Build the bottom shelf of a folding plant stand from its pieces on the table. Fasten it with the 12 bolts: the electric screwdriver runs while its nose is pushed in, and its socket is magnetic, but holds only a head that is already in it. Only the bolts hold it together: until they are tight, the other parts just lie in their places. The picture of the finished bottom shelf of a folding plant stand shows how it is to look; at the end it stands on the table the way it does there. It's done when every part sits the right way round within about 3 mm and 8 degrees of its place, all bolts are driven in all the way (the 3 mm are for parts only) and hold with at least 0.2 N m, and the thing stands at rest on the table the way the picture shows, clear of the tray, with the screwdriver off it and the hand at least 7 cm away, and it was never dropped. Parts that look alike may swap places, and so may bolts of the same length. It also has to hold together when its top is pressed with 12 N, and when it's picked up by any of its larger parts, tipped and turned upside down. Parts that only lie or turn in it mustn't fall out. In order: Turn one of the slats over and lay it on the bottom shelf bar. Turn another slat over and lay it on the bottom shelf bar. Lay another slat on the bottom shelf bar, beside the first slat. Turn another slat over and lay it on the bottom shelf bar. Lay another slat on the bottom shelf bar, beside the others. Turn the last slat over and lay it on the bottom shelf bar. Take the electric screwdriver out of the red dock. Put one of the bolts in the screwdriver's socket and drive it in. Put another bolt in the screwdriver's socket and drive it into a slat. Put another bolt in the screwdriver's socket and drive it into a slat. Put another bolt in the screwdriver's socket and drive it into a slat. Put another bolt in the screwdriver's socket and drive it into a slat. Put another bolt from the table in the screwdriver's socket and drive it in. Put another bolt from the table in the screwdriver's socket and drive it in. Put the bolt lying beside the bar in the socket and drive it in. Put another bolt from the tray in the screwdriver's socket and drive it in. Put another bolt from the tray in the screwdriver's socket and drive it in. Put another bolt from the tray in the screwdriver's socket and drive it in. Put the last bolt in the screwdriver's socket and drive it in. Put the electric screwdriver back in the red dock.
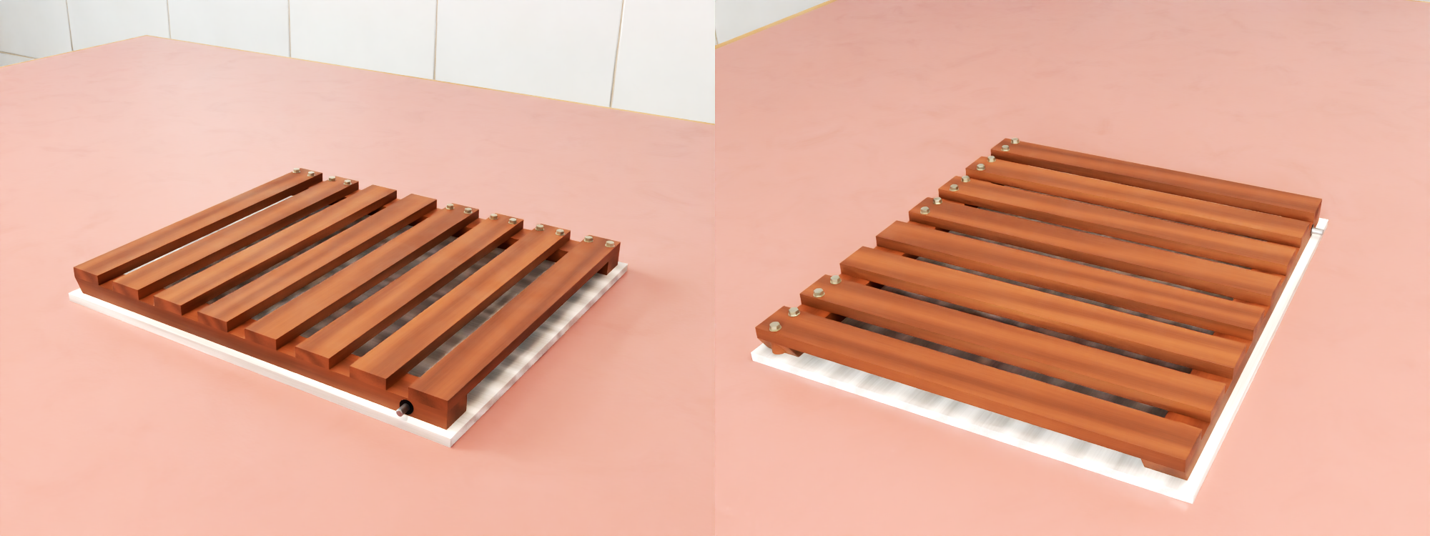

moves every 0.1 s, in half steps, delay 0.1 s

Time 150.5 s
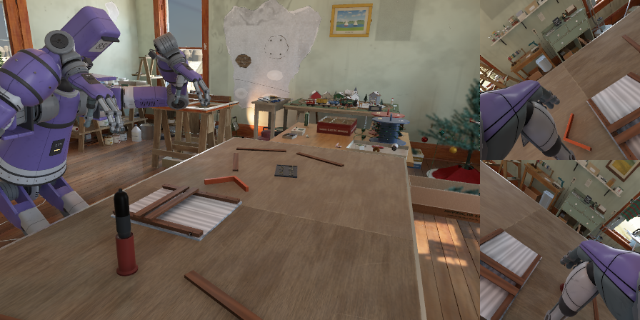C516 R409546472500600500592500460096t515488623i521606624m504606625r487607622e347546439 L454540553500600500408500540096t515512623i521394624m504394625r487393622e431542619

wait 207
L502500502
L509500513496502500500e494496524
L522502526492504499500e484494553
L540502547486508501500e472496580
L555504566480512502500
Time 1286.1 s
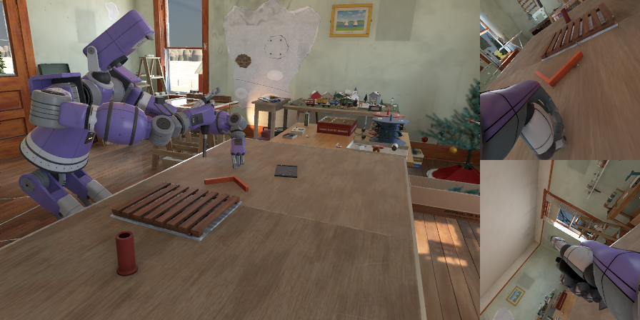C516 R473538534509482598599489489000t566595579i521534577m505529564r489528561e374537474 L495619602500600496494504600000t518461606i519447607m507455563r490457556e430575655

L500510502500504500500
L500510500
L500506500
hold
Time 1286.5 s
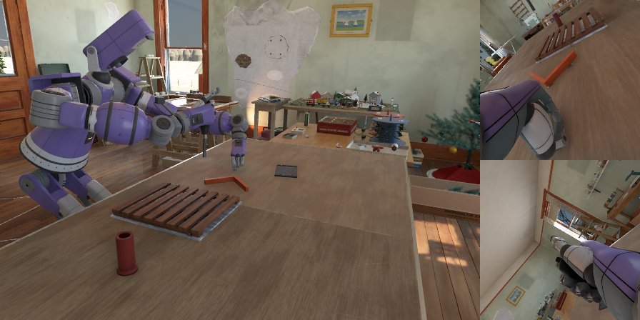C516 R473538534509482598599489489000t566595579i521534577m505529564r489528561e374537474 L495621602500600496500504600000t518461606i519447607m507455563r490457556e431574653

hold
hold
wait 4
Lt501497499i501503499
Lt500499500i500501500
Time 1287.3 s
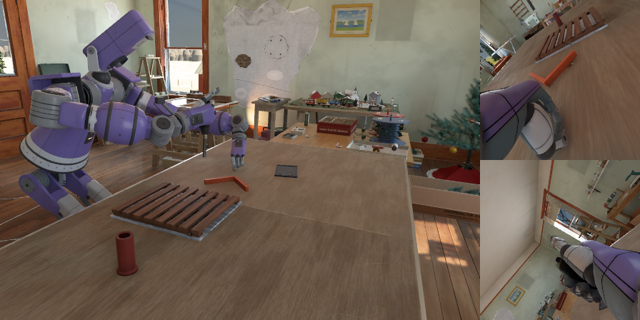C516 R473538534509482598599489489000t566595579i521534577m505529564r489528561e374537474 L495621602500600496500504600000t518461606i519447607m507455563r490457556e431574654

Lt500501500i500499500
Lt500502500i500498500
Lt500503500i500497500
L500502500t500502500
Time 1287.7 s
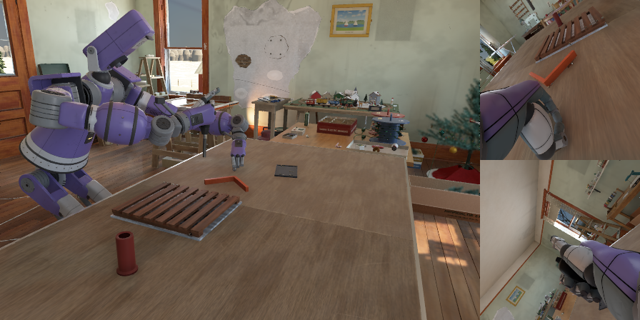C516 R473538534509482598599489489000t566595579i521534577m505529564r489528561e374537474 L495621602500600496500504600000t518461606i519446607m507455563r490457556e431574654

Li499497500m500500501r500501501
Lm500501503r500501502
L500496500i499498500r500501502
L500488500m500501504r500501503
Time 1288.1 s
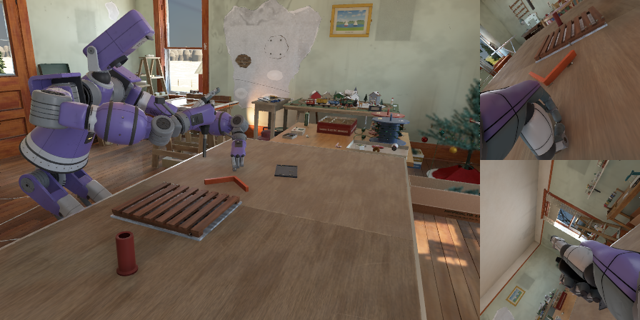C516 R473538534509482598599489489000t566595579i521534577m505529564r489528561e374537474 L495621602500600496499504600000t518463606i519443607m507456564r490458557e431574653

L506480498500500498500m500500505r500501504
L516476499m500500503r500501505
L522476500m500500502r500501505
L518478499m500500502r500501504
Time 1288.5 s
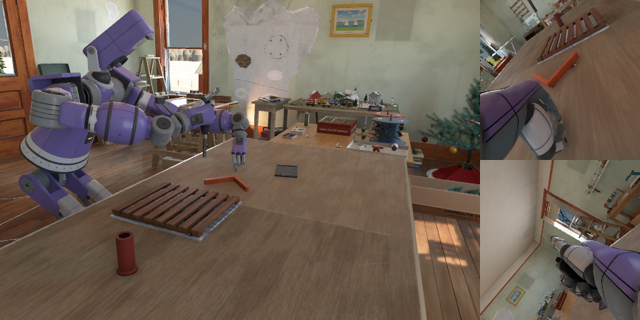C516 R473538534509482598599489489000t566595579i521534577m505529564r489528561e374537474 L497618602500600496500504600000t518464606i518442607m507456569r490459561e432572653

L512484499i500500501
L506492498m500500502r500500502
Lm500500502
Lm500500502
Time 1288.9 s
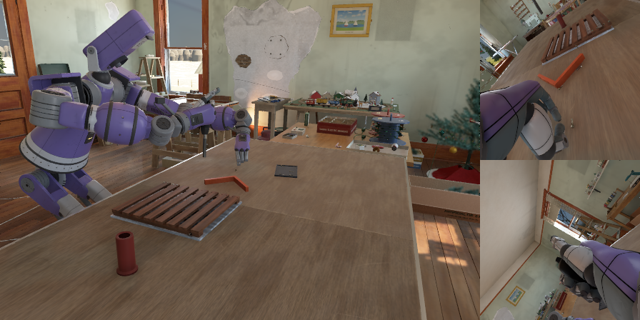C516 R473538534509482598599489489000t566595579i521534577m505529564r489528561e374537474 L500614602500600496500504600000t518464606i518442608m507457570r490460565e434568650

Lm500500502
Lm500500502
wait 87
Lt500502500i500499500
L500488500
L500474500t500501500i500500499
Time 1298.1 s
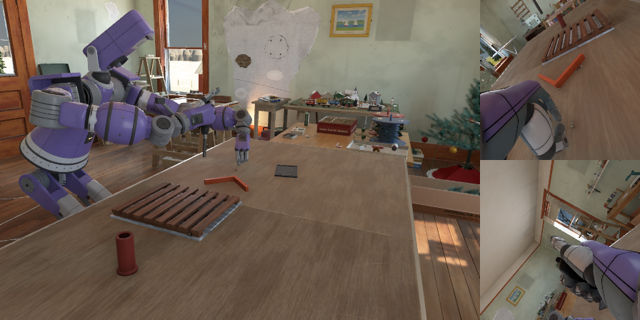C516 R473538534509482598599489489000t566595579i521534577m505529564r489528561e374537474 L500614602500600496500504600000t518464606i518442608m507457574r490460566e434568650

L498452502500494500500t500499500
L498436504500486500500
L498450502500476500500i500501500
L498478502500468502500e489512537
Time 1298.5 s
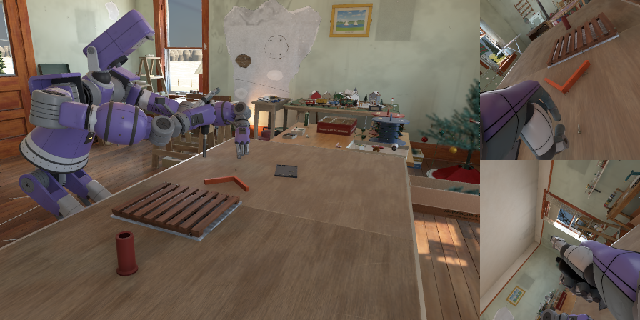C516 R473538534509482598599489489000t566595579i521534577m505529564r489528561e374537474 L500605602501600496495504600000t518464607i518442608m507457574r490460566e434567654

L498496502500464502500
L496502502500462500500
L496504502498462500500
L498506502498462500500
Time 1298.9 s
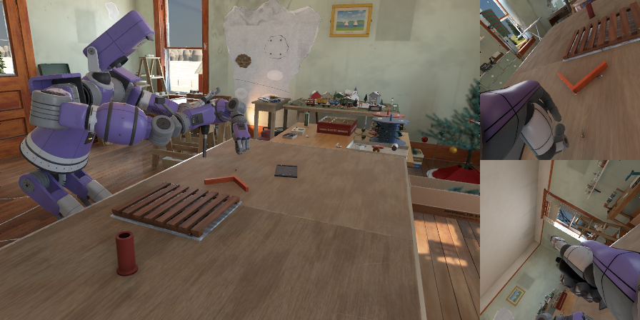C516 R473538534509482598599489489000t566595579i521534577m505529564r489528561e374537474 L499602602501600497469503595000t518464607i518442608m507457574r490460566e431570661

L498506502500462500500
L498506500500464500500
L498506502500462500500
L498504502500462500500
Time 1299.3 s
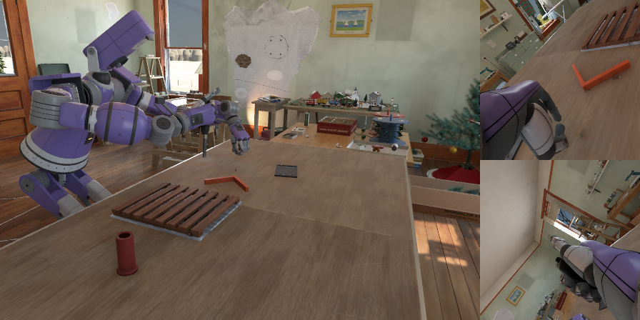C516 R473538534509482598599489489000t566595579i521534577m505529564r489528561e374537474 L499603603502600497444503583000t518464607i518442608m507457574r490460566e427575665

L496504502500464500500
L496504502500464500500
L498506502500462500500
L498506502500462500500
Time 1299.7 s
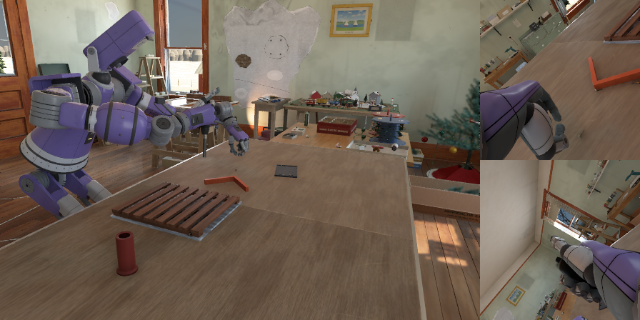C516 R473538534509482598599489489000t566595579i521534577m505529564r489528561e374537474 L498604603502600497423504564000t518464607i518442608m507457574r490460566e425577667

L496506502500464500500
L498508502500464500500
L498524500500468500500
L498540500500474500500
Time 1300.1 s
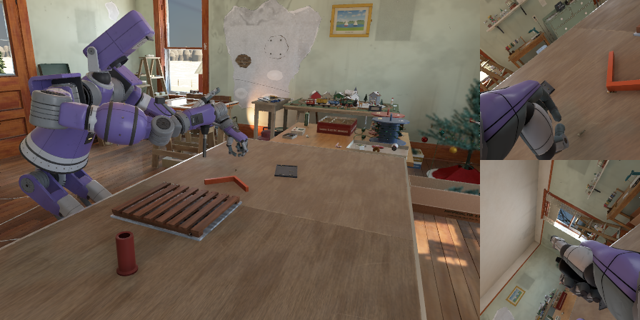C516 R473538534509482598599489489000t566595579i521534577m505529564r489528561e374537474 L498606604503600498409504540000t518464606i518442608m507457574r490460566e424580666

L500542502502486500500
L500538500
L500522500
hold
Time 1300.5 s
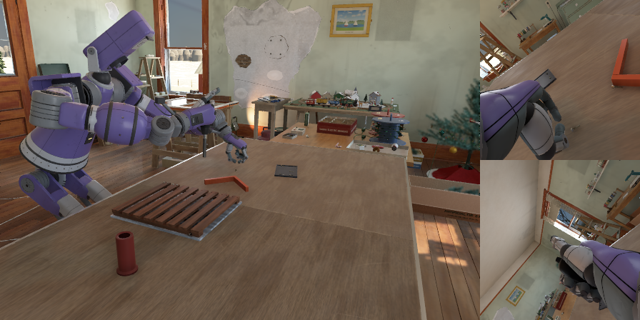C516 R473538534509482598599489489000t566595579i521534577m505529564r489528561e374537474 L498614604503600499404503529000t518464606i518442608m507457574r490460566e422584664

hold
hold
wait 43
L498506496500502500500
L495514490500504500500
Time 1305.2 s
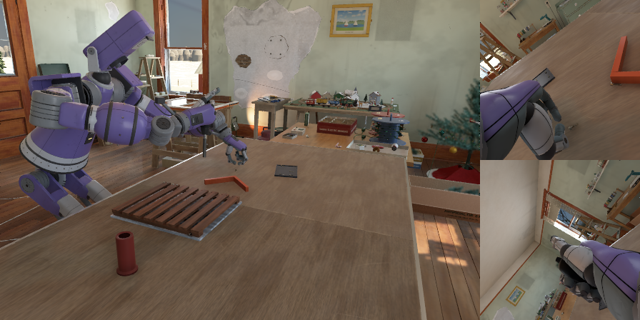C516 R473538534509482598599489489000t566595579i521534577m505529564r489528561e374537474 L498615604503600499404503529000t518464606i518442608m507457574r490460566e421585664

L493520483500506500500
L495522482500508500500
L497522486500506500500
L498516494e498500502
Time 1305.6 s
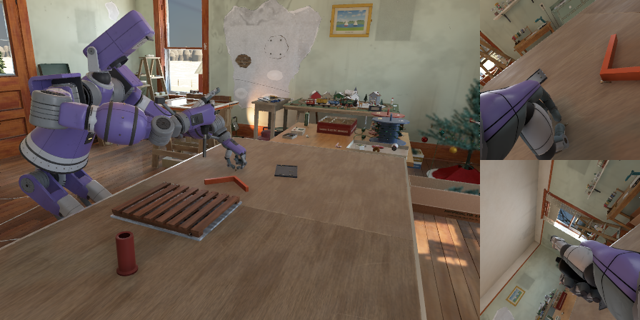C516 R473538534509482598599489489000t566595579i521534577m505529564r489528561e374537474 L497620600503600499406503534000t518464606i518442608m507457574r490460566e421586663

L498510498
L500508500
hold
hold
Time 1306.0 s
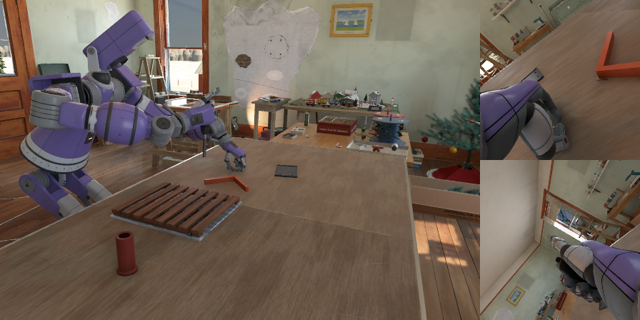C516 R473538534509482598599489489000t566595579i521534577m505529564r489528561e374537474 L496622600503600499406503534000t518464606i518442608m507457574r490460566e421586663

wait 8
L498500500t500498500i500503500
Lt500497500i501505500
Lt500497500
Lt500497500i501505500
Lt500497500i500503500
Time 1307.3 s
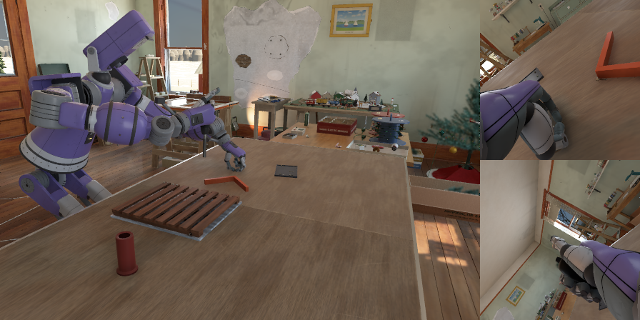C516 R473538534509482598599489489000t566595579i521534577m505529564r489528561e374537474 L496622600503600499406503534000t518462606i519446608m507457574r490460566e421586663

Lt500501500i499500500
Lt500499498i500502498r500500499
Lt501497498i501503498m500500497r500500497
hold
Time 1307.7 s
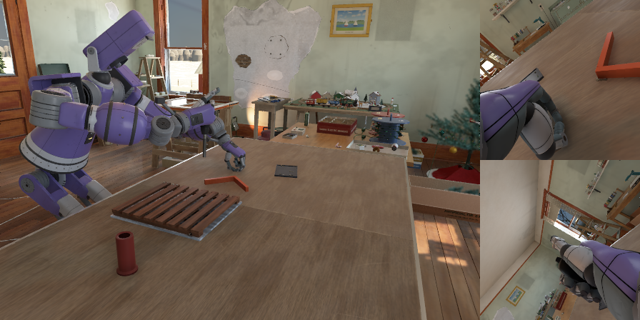C516 R473538534509482598599489489000t566595579i521534577m505529564r489528561e374537474 L496622600503600499406503534000t518461606i519447608m507457574r490460566e421586663

Lm500500497r500500497
Li500503498m500500497r500500497
L500500500m500500497
Lt500496498i500504498m500500497r500499497
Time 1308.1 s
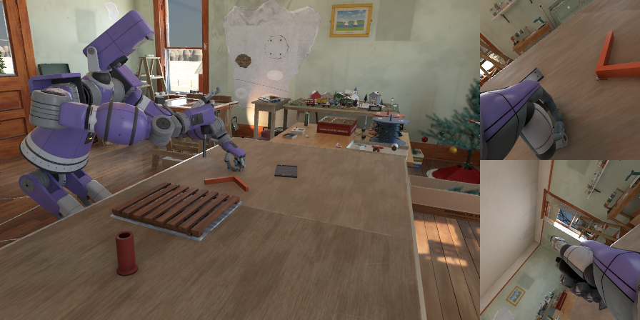C516 R473538534509482598599489489000t566595579i521534577m505529564r489528561e374537474 L496622600503600499406503534000t518461606i520448608m507457571r490460563e420586663

L500496500i501505498m500500497
L500492500t500495497i501505497m500500497r500499497
L500484500m500500497
L500478500m500499498r500499498
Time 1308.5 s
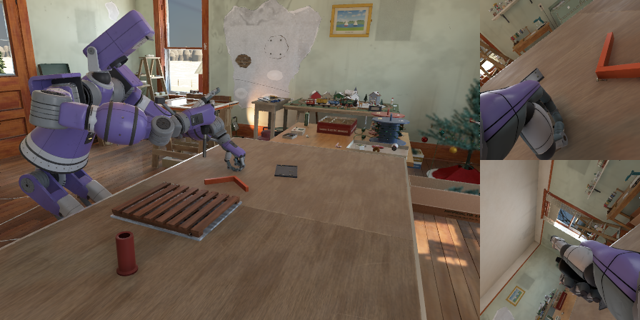C516 R473538534509482598599489489000t566595579i521534577m505529564r489528561e374537474 L496621600503600499406503534000t518461606i519448608m507457567r490459559e421586663

L500476500m500499498r500499498
L500480500500502500500
L500490500m500499499r500499499
hold
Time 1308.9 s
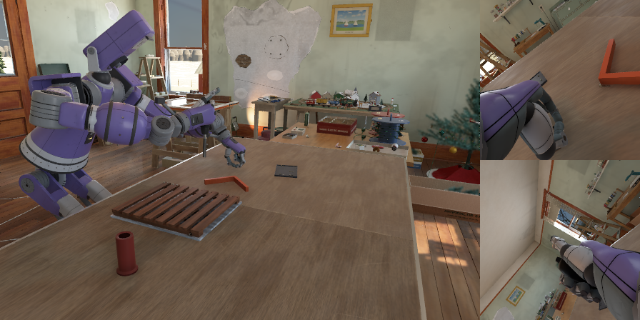C516 R473538534509482598599489489000t566595579i521534577m505529564r489528561e374537474 L496617600503600499406503534000t518461606i519448608m507456564r490458557e422585663

Li501506497
hold
hold
hold
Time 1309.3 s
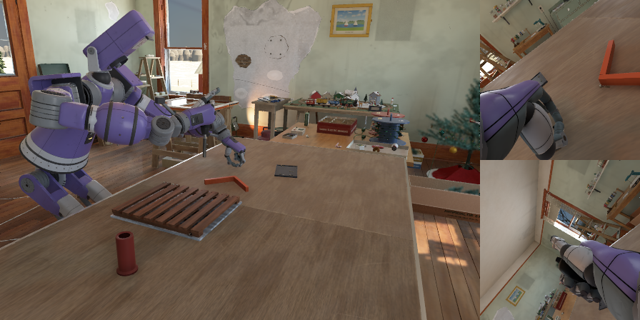C516 R473538534509482598599489489000t566595579i521534577m505529564r489528561e374537474 L496616600503600499406503535000t518461606i519448608m507455563r490457556e422584663

hold
Lt501492496i502507495
Lt502487493i503511492m500500501r500501501
Lt502486492i502513491
Lt502485491i500514490
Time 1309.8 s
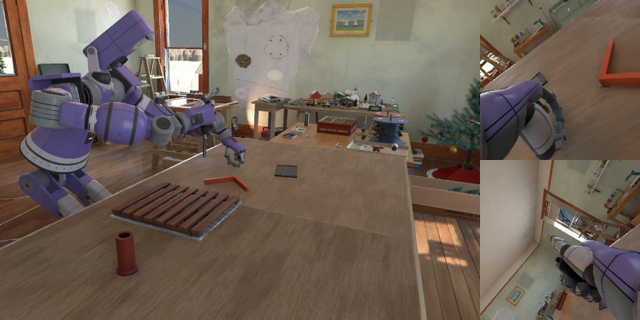C516 R473538534509482598599489489000t566595579i521534577m505529564r489528561e374537474 L496616600503600499406503535000t518461606i522448608m507455563r490457556e422584663

Lt503484490i503515489
Lm500500499r500499499
hold
Lt504484490
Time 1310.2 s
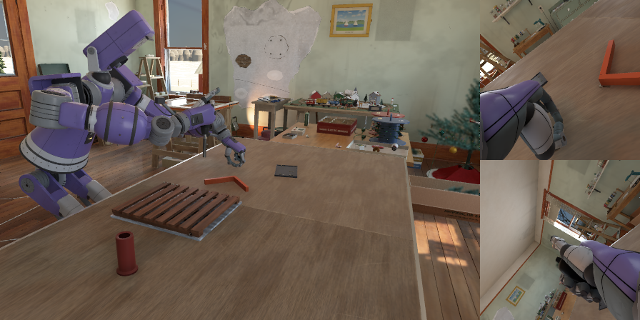C516 R473538534509482598599489489000t566595579i521534577m505529564r489528561e374537474 L496616600503600499406503535000t516460606i519448608m507455564r490458557e422584663

hold
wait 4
L500496500
L500486500
L500472502500500498500
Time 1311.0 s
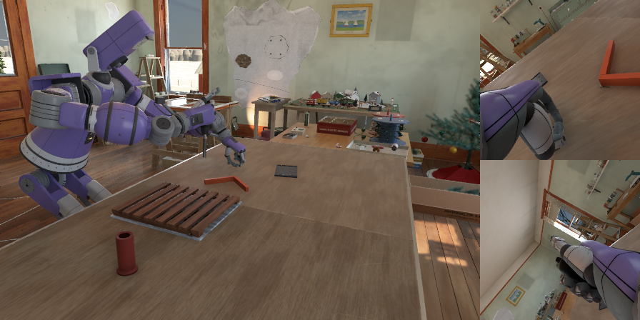C516 R473538534509482598599489489000t566595579i521534577m505529564r489528561e374537474 L496616600503600499406503535000t517460606i519448608m507455563r490457556e422584663

L498464502506508494500
L494462502515518489500
L488474503519524487500
L486486503519526485500
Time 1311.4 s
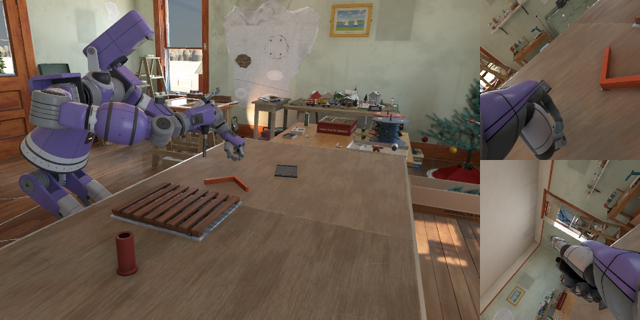C516 R473538534509482598599489489000t566595579i521534577m505529564r489528561e374537474 L496609600507600504409505541000t517460606i519448608m507455563r490457556e423582664

L488494503521526486500
L488496503521526484500
L488496503521528484500
L486498503521528486500
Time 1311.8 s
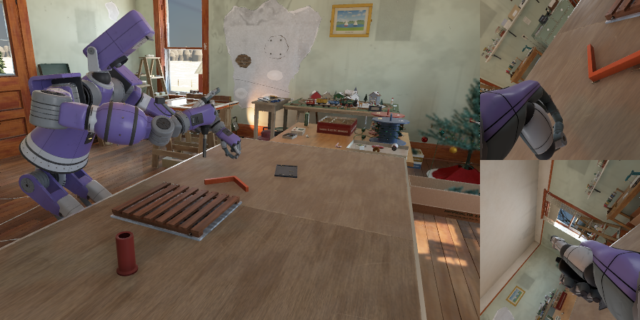C516 R473538534509482598599489489000t566595579i521534577m505529564r489528561e374537474 L494607601521596516419508559000t517460606i519448608m507455563r490457556e423580668

L488496503521526486500
L488498505521526486500
L486496505521526486500
L486496505521526484500
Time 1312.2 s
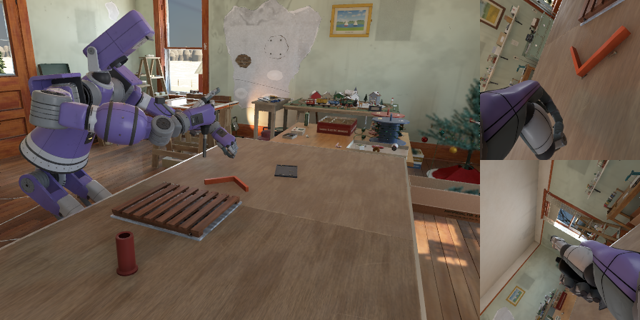C516 R473538534509482598599489489000t566595579i521534577m505529564r489528561e374537474 L491606603538589527436504576000t517460606i519448608m507455563r490457556e422579672

L488496505521528484500
L487496507521528486500e494484526
L487496507521526486500
L487496507519526485500
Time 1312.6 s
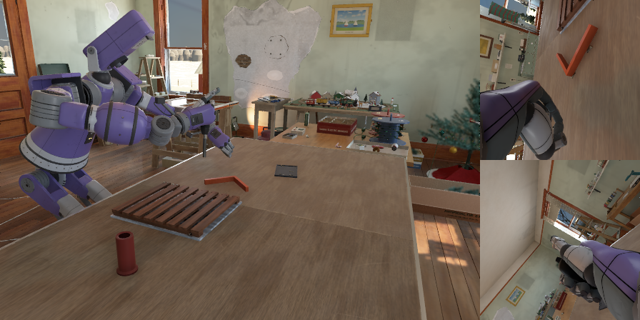C516 R473538534509482598599489489000t566595579i521534577m505529564r489528561e374537474 L489604604554579531453498588000t517460606i519448608m507455563r490457556e421577676

L486498505521526484500
L485496507521526484500
L487496507521526486500
L487496507521526486500
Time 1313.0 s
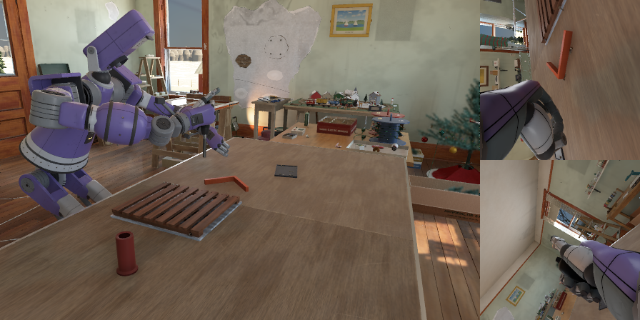C516 R473538534509482598599489489000t566595579i521534577m505529564r489528561e374537474 L486603606569566530470488595000t517460606i519448608m507455563r490457556e419574681

L487496507521526486500t505484490
L487496507519528485500
L487498507521526484500
L489498507521526484500t504484490
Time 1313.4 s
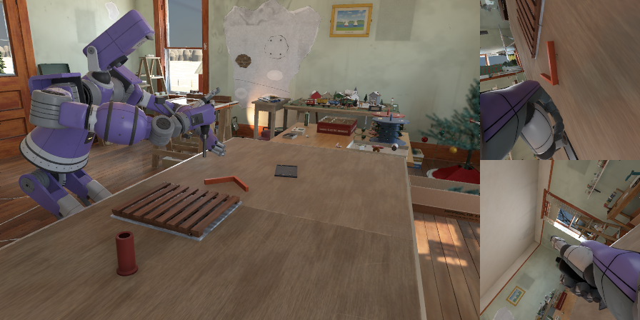C516 R473538534509482598599489489000t566595579i521534577m505529564r489528561e374537474 L485602607580555525485477596000t517460606i519448608m507455563r490457556e417571686

L489496507521526486500
L489496509519526485500
L489498507515522487500
L494500504511514493500
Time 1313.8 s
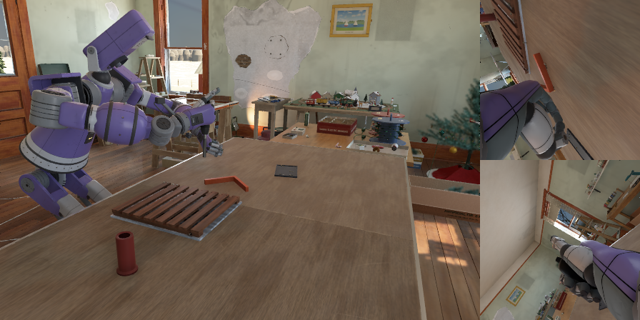C516 R473538534509482598599489489000t566595579i521534577m505529564r489528561e374537474 L483601608590541516500463593000t519461607i519449608m507455563r490457556e415568691

L498500502506506496500
hold
hold
L500500500500500500500
Lt502484490
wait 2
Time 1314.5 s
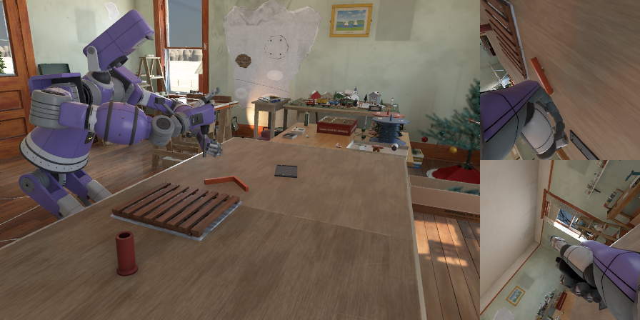C516 R473538534509482598599489489000t566595579i521534577m505529564r489528561e374537474 L482601608592537512505458591000t518460607i519448608m507455563r490457556e414567692

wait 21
Li504515488
hold
hold
hold
hold
hold
hold
hold
hold
R500498502
R505498512502500500500
R512498529506498500500
R520498556512496503500
R528496576518494505500 Lt501484490
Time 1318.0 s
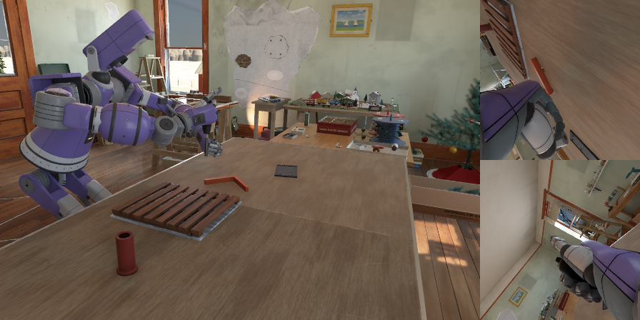C516 R474538538508479597599490490000t566595579i521534577m505529564r489528561e376538475 L482601608592537513505458591000t518460607i519448608m507455563r490457556e414567692

R533496591519494508500
R539498597521494508500e567528541
R536498599521494508500 Le502494502
R536498599523494508500
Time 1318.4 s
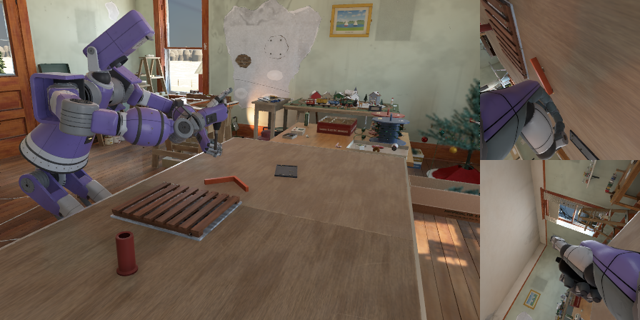C516 R482537558504464593600497494000t566595579i521534577m505529564r489528561e389543481 L482601608592537513505458591000t518460607i519448608m507455563r490457556e414568692

R537496597523494508500
R539500597523494508500
R538498599523496508500
R541498597521496508500e557532587
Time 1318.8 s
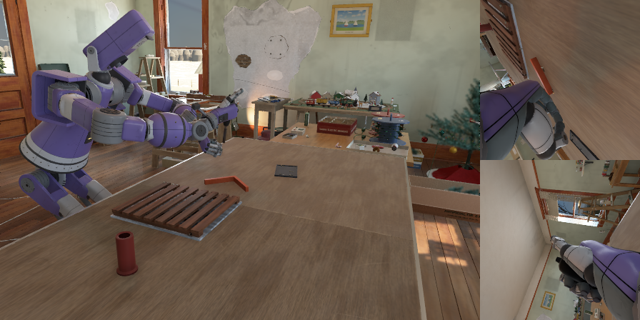C516 R490536579502448586600503499000t566595579i521534577m505529564r489528561e403551495 L482601608592537513505458591000t518460607i519448608m507455563r490457556e414567692

R541500597521494508500
R537502595521494508500
R529508589521496508500
R519512572516498505500e524520580
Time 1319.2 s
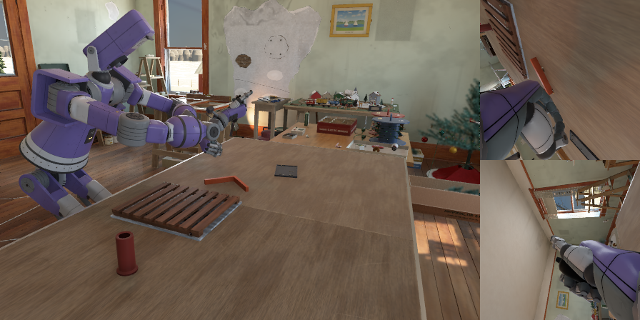C516 R498536599501435576600507505000t566595579i521534577m505529564r489528561e414558515 L482601608592537513505458591000t518460607i519448608m507455563r490457556e414567692

R508526555510498503500
R499536540
R494536526
R493526517500500502500
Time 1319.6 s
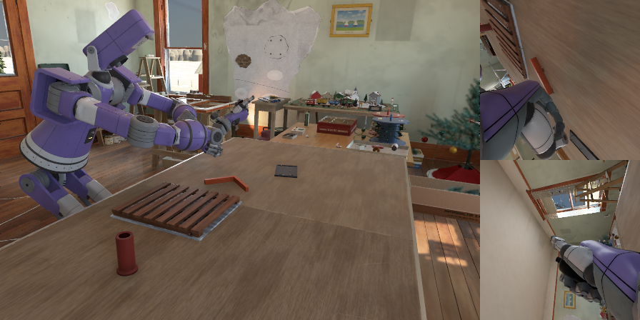C516 R499542610501430572599509507000t566595579i521534577m505529564r489528560e417563529 L482601608592537513505458591000t518460607i519448608m507455563r490457556e414566692

R495514508
hold
hold
hold
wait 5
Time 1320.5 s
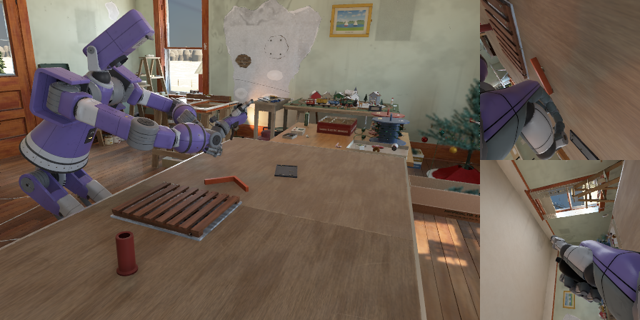C516 R498544611502430571599509507000t566595579i521534577m505529564r489528560e417565531 L482601608592537512505458591000t518460607i519448608m507455563r490457556e414566692

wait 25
Lt500484490
hold
hold
hold
hold
hold
hold
hold
hold
hold
hold
hold
hold
hold
hold
hold
hold
hold
hold
hold
hold
hold
hold
hold
Li504516488
hold
hold
hold
hold
hold
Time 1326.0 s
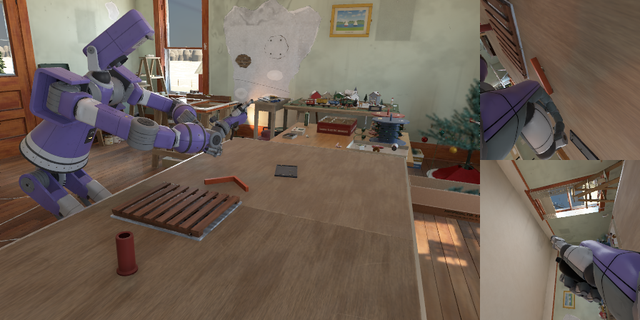C516 R498544611502430571599509507000t566595579i521534577m505529564r489528560e417565531 L482601608592537512505458591000t518460607i519448608m507455563r490457556e414566692

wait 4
L505498508
L511494519
L520488532
L529486544
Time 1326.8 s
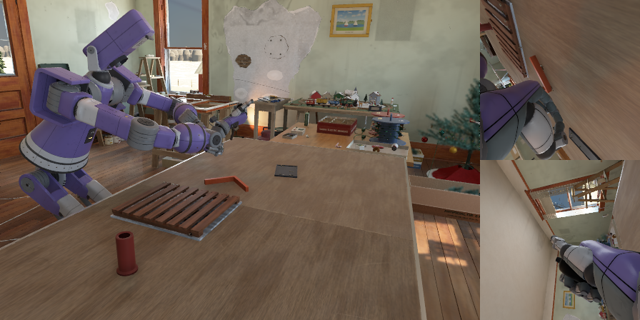C516 R498544611502430571599509507000t566595579i521534577m505529564r489528560e417565531 L483600611592537512505458591000t518460607i519448608m507455563r490457556e414565693

L529486546
L527484542
L520482526
L513480507i504516487
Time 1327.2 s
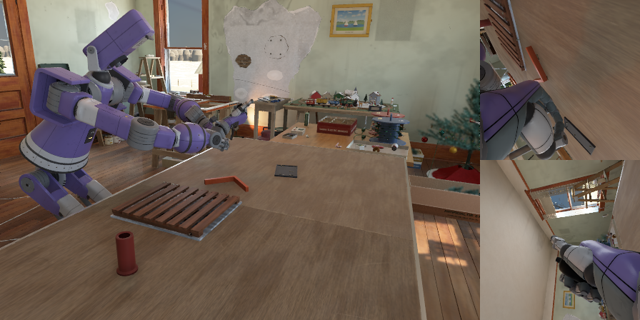C516 R498544611502430571599509507000t566595579i521534577m505529564r489528560e417565531 L489597620592537512505458591000t518460607i519448608m507455563r490457556e411560698

L508484497502494498500
L502490494502490496500
L500492496502488494500
L500494496502488494500
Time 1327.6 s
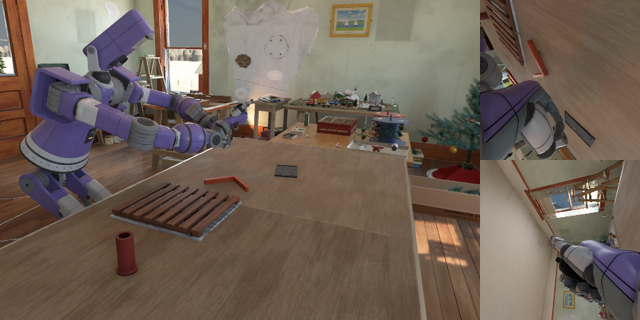C516 R498544611502430571599509507000t566595579i521534577m505529564r489528560e417565531 L491593620592535517500457590000t518460607i519448608m507455563r490457556e412560697

L500496496
hold
L500496498500502500500
L500496498500504502500
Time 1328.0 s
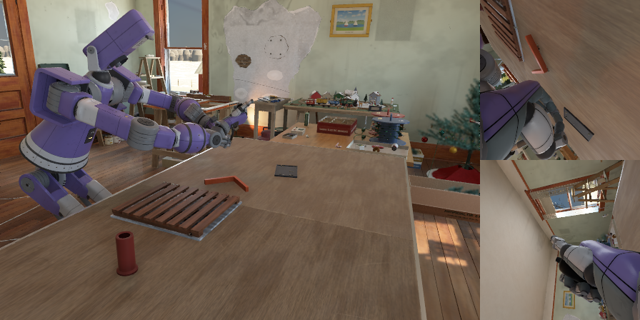C516 R498544611502430571599509507000t566595579i521534577m505529564r489528560e417565531 L491593620592533521495456590000t518460607i519448608m507455563r490457556e413561695

hold
hold
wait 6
L500500500498502500500
L500498500498504502500
